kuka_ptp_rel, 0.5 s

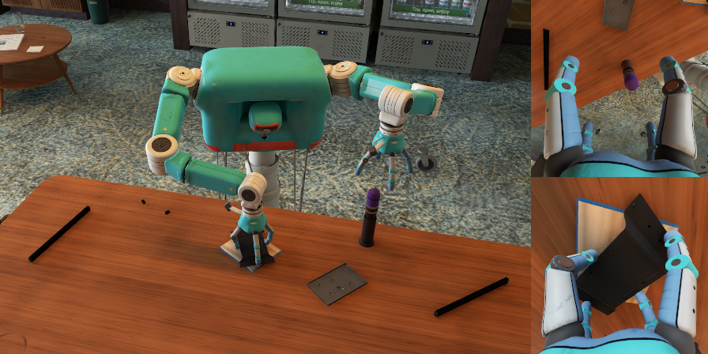R joints 75 26 -73 80 77 -85 -31, 483 -65 28, -2 0 -100, -15 99 0, 75, tips 0 -46 123, 77 0 121, 0 43 123, -77 0 121. L joints 86 59 -50 83 -86 113 -46, 513 297 302, 0 0 -100, 0 -100 0, 126, tips 0 73 123, 73 0 123, 0 -73 123, -73 0 123. Torso joints 384. Base. Camera 1707 -136 1156, -81 7 -58, 8 100 1

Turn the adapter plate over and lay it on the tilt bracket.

R: PTP_REL {A1 -4.45, A2 -1.76, A3 7.00, A4 0.01, A5 -5.78, A6 -5.25, A7 -1.38}
R: GRIP(82.0)
R: SET_thumb({thumb_x 0.0, thumb_y -11.3, thumb_z 0.8})
R: SET_middle({middle_x 0.0, middle_y 13.5, middle_z 1.9})
